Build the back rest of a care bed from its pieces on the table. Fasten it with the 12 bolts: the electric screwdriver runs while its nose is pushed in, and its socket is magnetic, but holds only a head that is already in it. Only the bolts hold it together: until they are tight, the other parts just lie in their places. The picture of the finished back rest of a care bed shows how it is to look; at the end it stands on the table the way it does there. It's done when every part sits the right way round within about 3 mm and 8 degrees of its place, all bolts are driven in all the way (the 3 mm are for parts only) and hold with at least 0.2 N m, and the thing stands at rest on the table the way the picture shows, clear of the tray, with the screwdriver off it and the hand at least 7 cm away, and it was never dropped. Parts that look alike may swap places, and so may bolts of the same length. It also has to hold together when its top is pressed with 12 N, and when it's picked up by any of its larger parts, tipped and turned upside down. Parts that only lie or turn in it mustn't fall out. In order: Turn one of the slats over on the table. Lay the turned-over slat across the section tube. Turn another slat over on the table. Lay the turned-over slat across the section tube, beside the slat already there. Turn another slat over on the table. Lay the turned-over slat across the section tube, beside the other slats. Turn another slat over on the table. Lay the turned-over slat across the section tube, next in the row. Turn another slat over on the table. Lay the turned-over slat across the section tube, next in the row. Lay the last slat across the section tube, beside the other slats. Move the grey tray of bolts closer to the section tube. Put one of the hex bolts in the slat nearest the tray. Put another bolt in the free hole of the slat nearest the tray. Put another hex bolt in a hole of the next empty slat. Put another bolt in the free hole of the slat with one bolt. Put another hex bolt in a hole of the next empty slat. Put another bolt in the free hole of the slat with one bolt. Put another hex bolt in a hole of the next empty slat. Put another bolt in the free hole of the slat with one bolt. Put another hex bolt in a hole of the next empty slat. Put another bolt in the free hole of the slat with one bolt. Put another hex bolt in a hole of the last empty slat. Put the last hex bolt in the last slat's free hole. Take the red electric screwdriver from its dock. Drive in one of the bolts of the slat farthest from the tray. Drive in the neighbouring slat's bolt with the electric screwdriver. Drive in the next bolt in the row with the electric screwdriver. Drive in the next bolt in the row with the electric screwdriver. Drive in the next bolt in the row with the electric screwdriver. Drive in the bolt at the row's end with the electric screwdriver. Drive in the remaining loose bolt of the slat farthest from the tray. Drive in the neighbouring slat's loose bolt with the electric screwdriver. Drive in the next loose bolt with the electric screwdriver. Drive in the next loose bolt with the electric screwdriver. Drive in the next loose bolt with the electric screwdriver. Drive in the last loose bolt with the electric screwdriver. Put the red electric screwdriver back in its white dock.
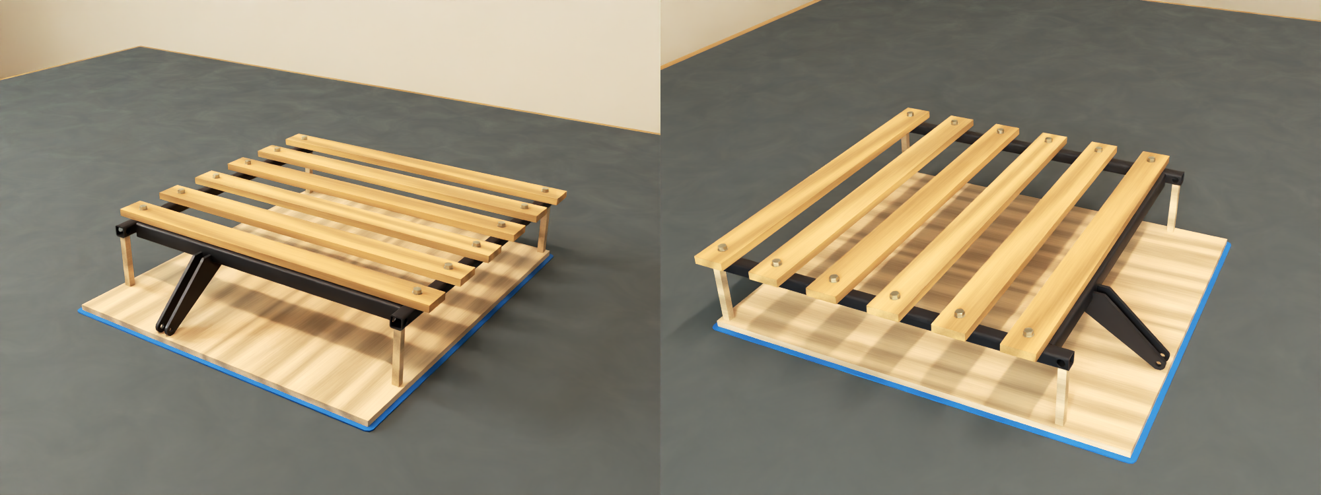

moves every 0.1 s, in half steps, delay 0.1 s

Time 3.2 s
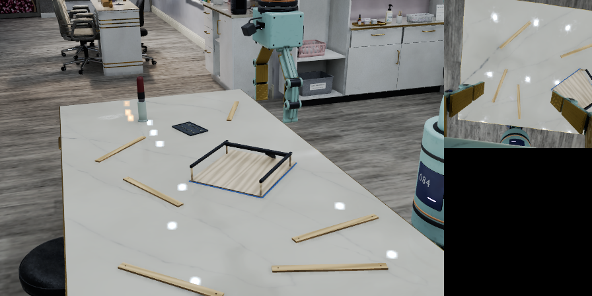C522 R531599551500600500472500596176e619444587

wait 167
R500502500
R500508500e500508500
R500522500e500522500
R500534500e500536500
R500544500e503546501
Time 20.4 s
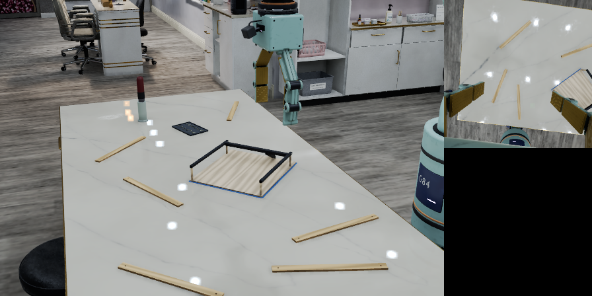C522 R531602551500600500472500596176e618446587

R500552500e503554501
R500560500e503564501
R500566500e505572502
R500566500e509580504
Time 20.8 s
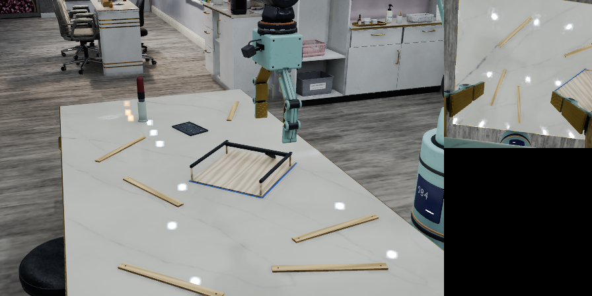C522 R531613551500600500472500596176e617457586

R500564500e515586506
R500560500e521588509
R500554500e524590510
R500546500e526586511
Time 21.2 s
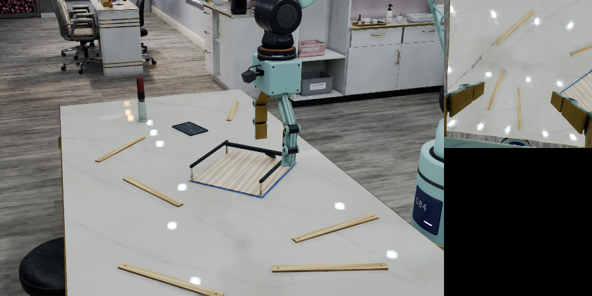C522 R531628551500600500472500596176e615468585

R500536500e529578511
R500524500e527564512
Re524548510
Re518530508
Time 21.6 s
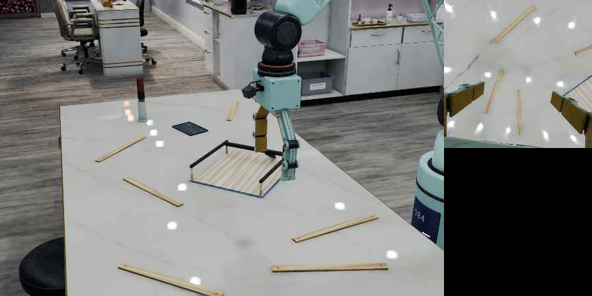C522 R531636551500600500472500596176e616477586

hold
hold
hold
hold
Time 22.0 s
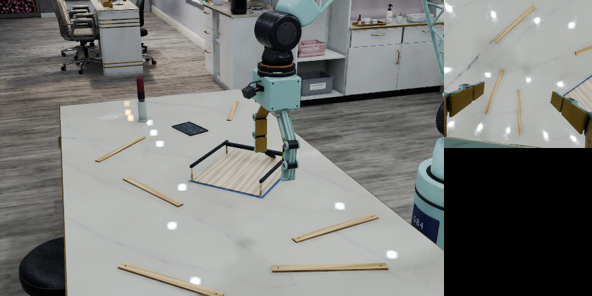C522 R531636551500600500472500596176e619481587

hold
hold
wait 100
R499494498
R498486496
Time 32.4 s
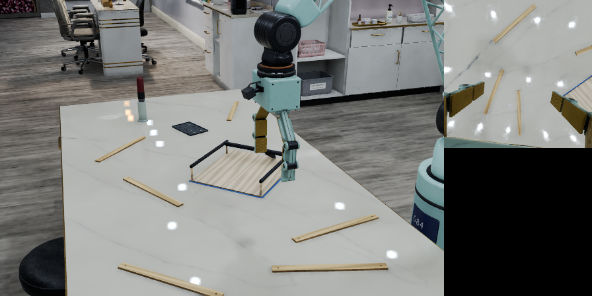C522 R531636551500600500472500596176e619481587

R485476493500504500500
R466470484500510500460
R445484471500516500460
R430502459500520500460
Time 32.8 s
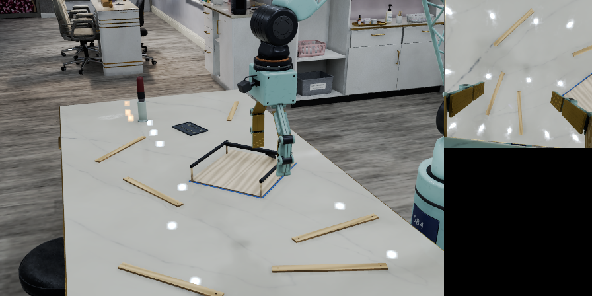C522 R527631549500600500475500597176e618481587

R423524455500522500460
R426538456500522500460
R427548458498522501460
R428552460499522503460
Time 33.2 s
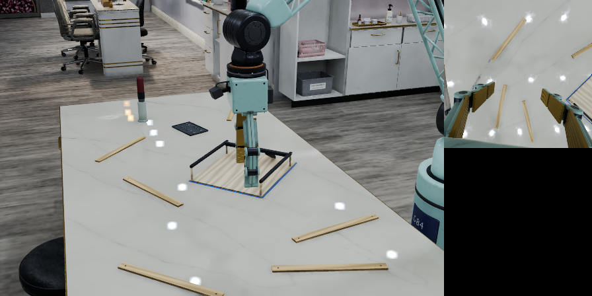C522 R512635540501600501491499600125e604490579

R430554463497520504460
R427558462497520504460
R428562464498522505467
R429564462498522505500
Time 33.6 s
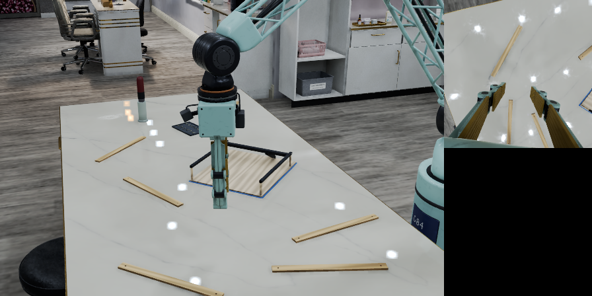C522 R496646532502600501508499600067e587502572

R431562462498522505500
R432564464497522504500
R436568462497522504500
R438572461498522505500
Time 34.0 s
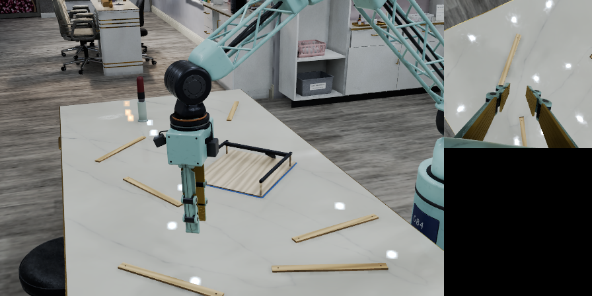C522 R481660524503600501524499597049e573518565

R442572465498522505500
R448568472498520505500
R462554480498514505500
R477536487498510505500
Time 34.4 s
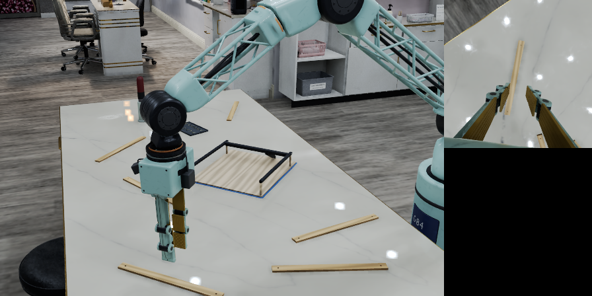C522 R468675517503600501540498592048e561534558

R490516494
R496506497497502504500
hold
hold
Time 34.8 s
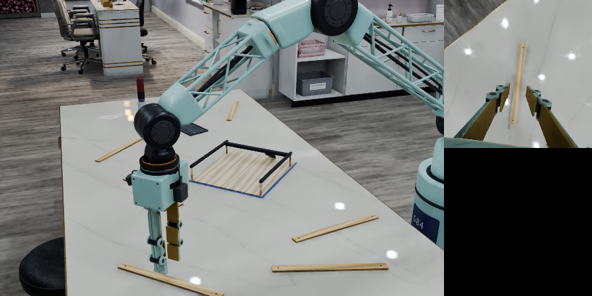C522 R465680515501600500544499590048e558539557

hold
hold
hold
hold
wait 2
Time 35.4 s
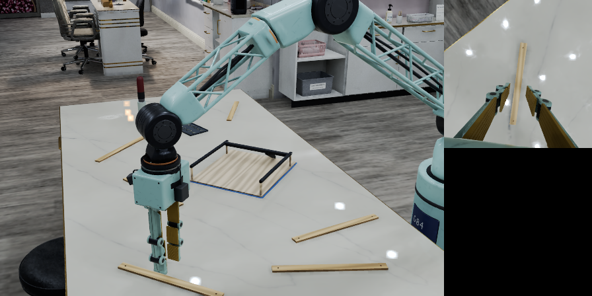C522 R465680515500600500544500590048e558538557

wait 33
R502498499
R511492494502500504500
R523486488505500509500
R545482478508500519500
R563486470512498526500
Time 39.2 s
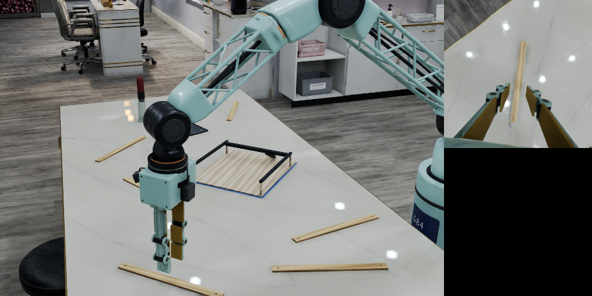C522 R468678513496600502545500590048e562535556

R576492460515498528500
R579504457516500530500
R576518460515500528500
R571524463513500525500
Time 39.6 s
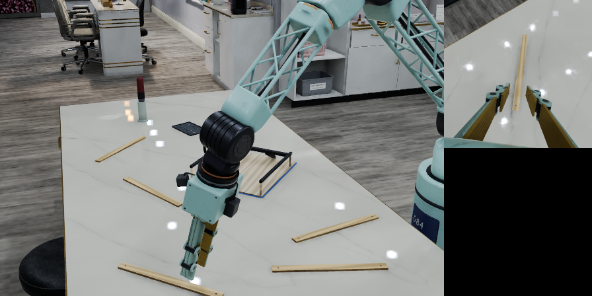C522 R485678505474596511544501590049e579521547

R554526473512500518500
R536518483508500511500
R517510493505500504500
hold
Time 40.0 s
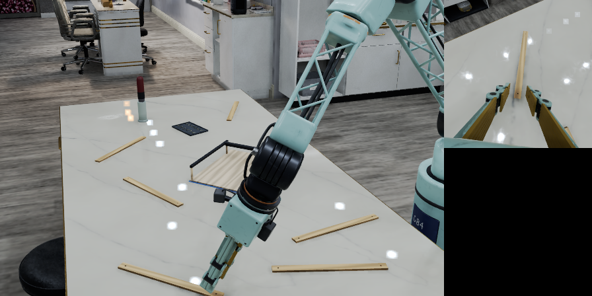C522 R495683499462591517544501590048e589519536

hold
hold
hold
hold
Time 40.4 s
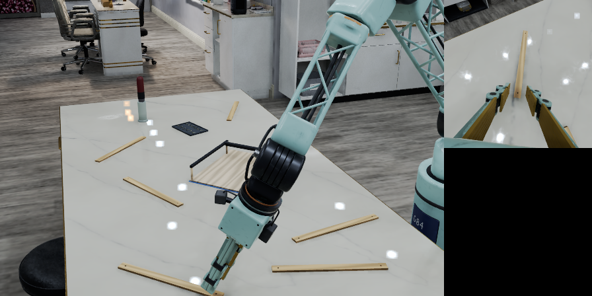C522 R495683499462591518544500590048e589519536

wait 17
R501502502500500500488
R501508502
R499514503
R498524505
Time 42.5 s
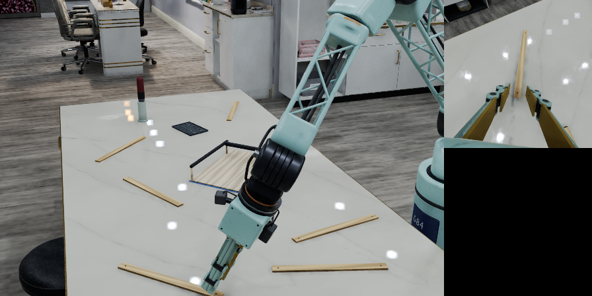C522 R495683500463591518544500590044e588520536

R498530505
R499528503
R498520501
R500512500
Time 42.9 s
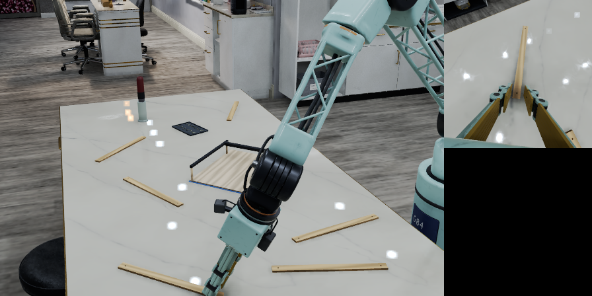C522 R495689501463591518544500590037e586523534

R502508499
hold
hold
hold
hold
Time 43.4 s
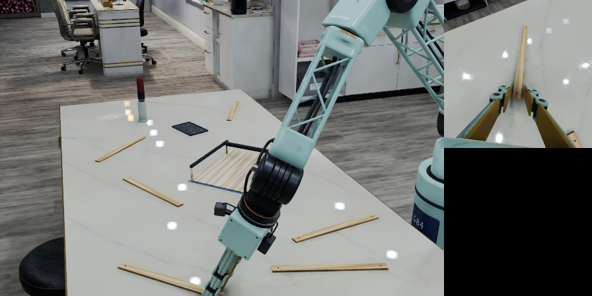C522 R495690500462591518543500590036e586524534

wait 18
R502506499500500500490
R502506499500500500490
R502506499500500500490
R501504502500500500490
hold
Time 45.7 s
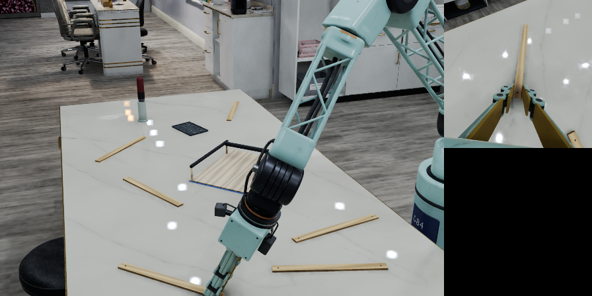C522 R495691500462591518543500590026e586524533

hold
hold
R500500500500500500492
R499492498499500498500
R496468500496502493500
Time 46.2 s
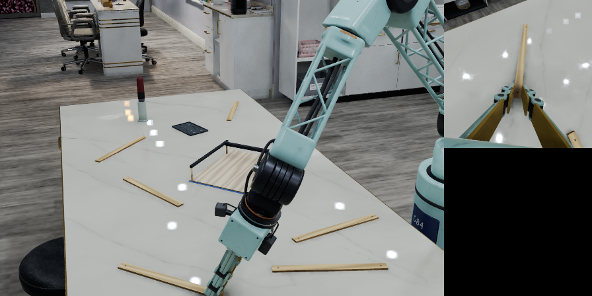C522 R495691500462591518543500590022e586524534

R491444505492502486500
R488430502490502478500
R486426499487506473500
R484424495485508472500
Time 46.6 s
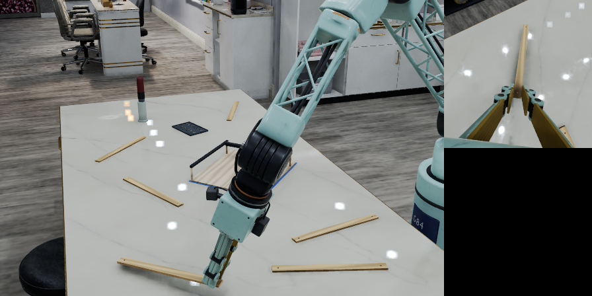C522 R493680501471594514545500590022e586519540

R479420495484510470500
R477418495480514468500
R478420494480514468500
R479420495478514469500
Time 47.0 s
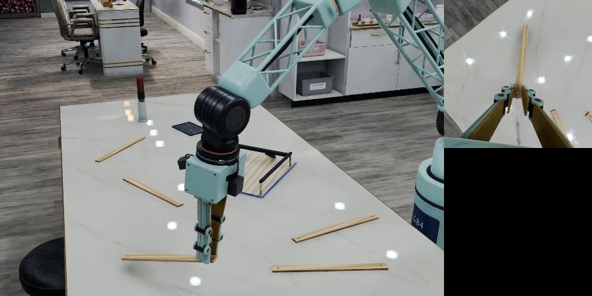C522 R490663500492600505552500585022e581517549

R477422496478514469500
R475428500476514470500
R477438499476514470500
R477442504475514471500
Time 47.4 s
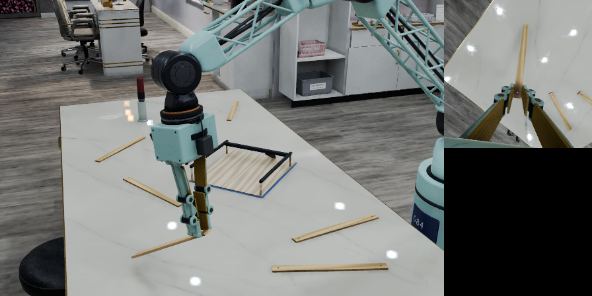C522 R485646499514599490561500579022e572522558

R476446506475514471500
R475448509473514471500
R477454508471514472500
R475460509471516472500
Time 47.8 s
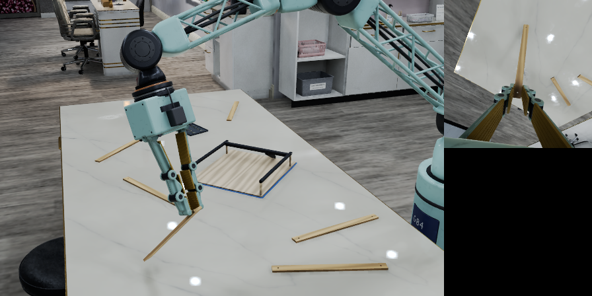C522 R480634500530591471569500572022e561530566

R475466509472516474500
R476472511469514473500
R477476512469514476500
R476482515469516476500
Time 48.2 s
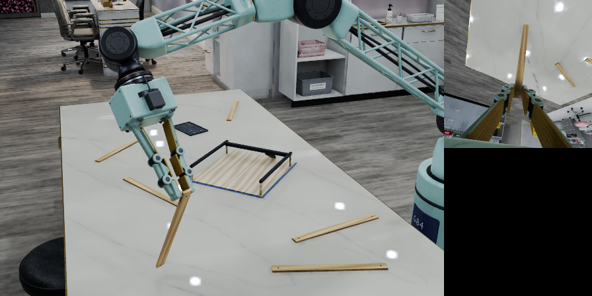C522 R475626502541577451576500564022e551538575

R481484515467516477500
R482490517467514477500
R483496519468514479500
R483504519469516481500
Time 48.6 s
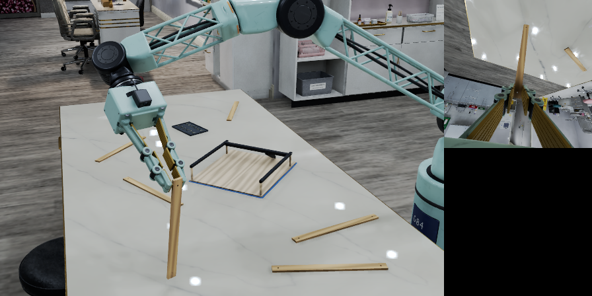C522 R471622505546557432583500556022e544546585

R485510518467516482500
R486518519467514482500
R486526519467514482500
R486534519468512483500
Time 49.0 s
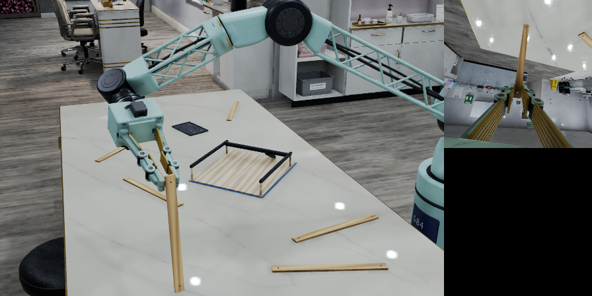C522 R468625509544533416589500546022e539552594

R488544520466506484500
R490548524473502488500
R488544527485500493500
R488536532500500500500
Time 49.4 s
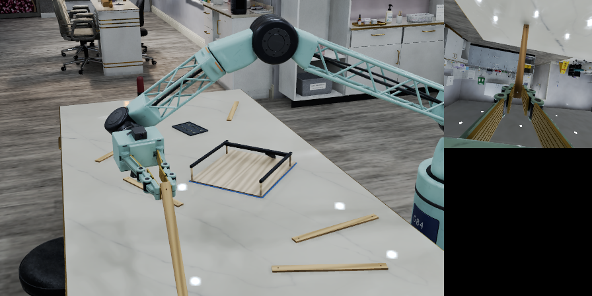C522 R465633513540508409591500541022e532566600

R486534537520500507500
R488530536533500514500
R484526534539500517500
R484526534541500516500
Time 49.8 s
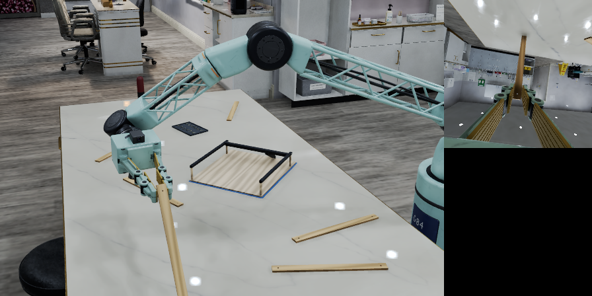C522 R461639523540516410591500541022e531569604

R485528535539500517500
R484524538537500518500
R483524536540500519500
R484526534540500519500
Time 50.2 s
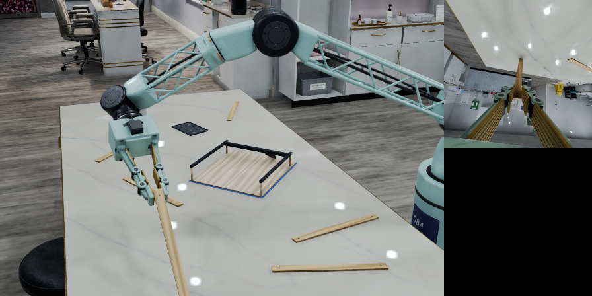C522 R458645530537543418591500541022e534560605

R485530531540500519500
R485534531540500519500
R487538530540500519500
R488542527540502519500
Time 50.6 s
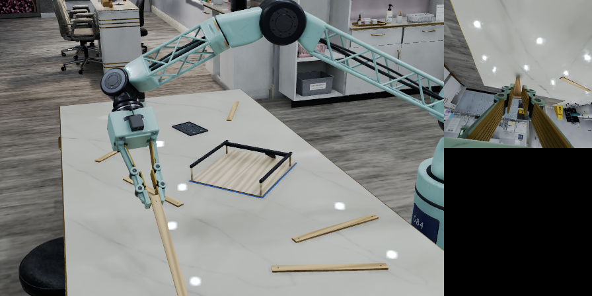C522 R455651538530567432591500541022e539552603

R485546527542502518500
R484546525542500518500
R488546520540498519500
R492550518540500519500
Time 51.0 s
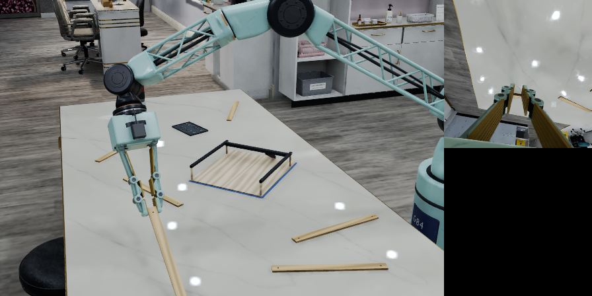C522 R452662544522585452591500541022e542546597

R493558517540500519500
R493564515540500519500
R493562513537500518500
R495556507534500516500
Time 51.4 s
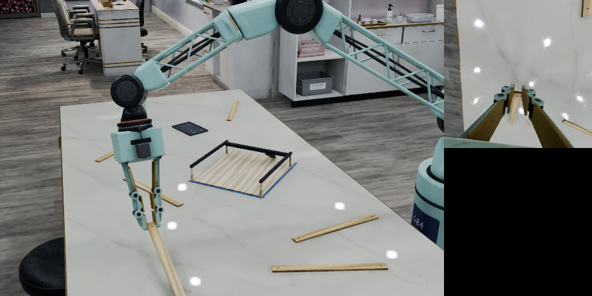C522 R450674548511596475591500541022e546543588

R496548502527500512500
R498540501522500511500
R500534500515500507500
R502528499510500506500
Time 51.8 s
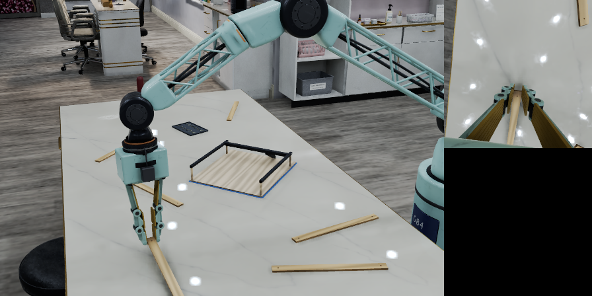C522 R449685549503600493591500541022e547544580

R503522496509500504500
R501518497
R502512499
R501506502503500501500
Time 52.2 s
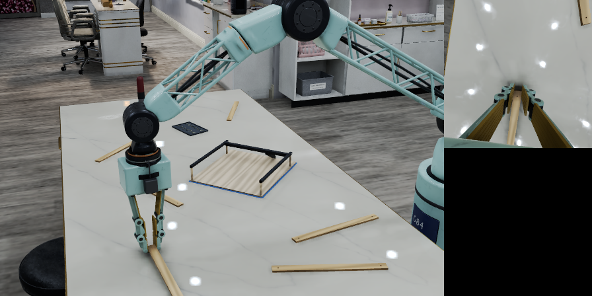C522 R449691549501600499591500540021e547546576

hold
hold
R500500500501498502500
hold
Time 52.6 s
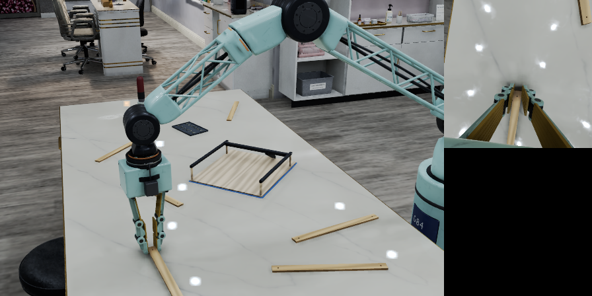C522 R450691549501600499592500540021e547546576

hold
hold
hold
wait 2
R500500500500502500526
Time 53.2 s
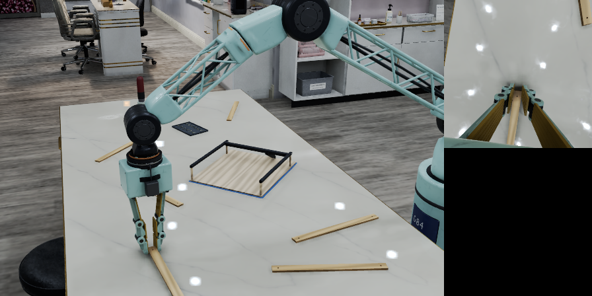C522 R450691549500600499591500541021e547545576

hold
R500500500500500500500
hold
hold
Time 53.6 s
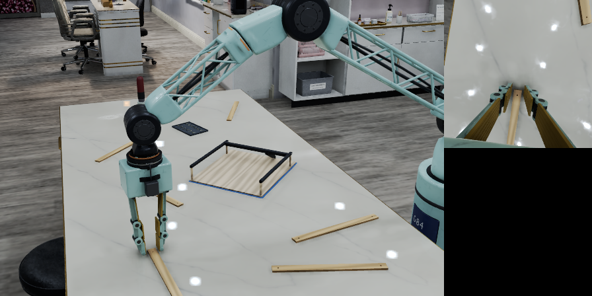C522 R450691549500600499591500541043e547545576

hold
R500496500
R499490498
R501478490
